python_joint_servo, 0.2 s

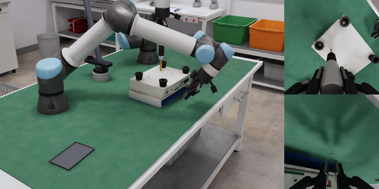R joints 25 49 59 74 93 -4, 586 -34 64, -50 -28 -82, 50 -87 0, 12. L joints 31 -8 106 98 90 76, 359 84 292, 1 0 -100, 71 -70 1, 34. Camera 1165 -1284 704, -51 75 -43, 83 56 1
right.servo_j([0.442, 0.859, 1.035, 1.296, 1.616, -0.066])
right.gripper.move(0.012)
left.servo_j([0.545, -0.146, 1.851, 1.718, 1.579, 1.335])
left.gripper.move(0.034)

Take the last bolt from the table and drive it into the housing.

right.servo_j([0.441, 0.837, 1.109, 1.350, 1.622, -0.074])
left.servo_j([0.545, -0.146, 1.833, 1.693, 1.581, 1.335])
left.gripper.move(0.025)
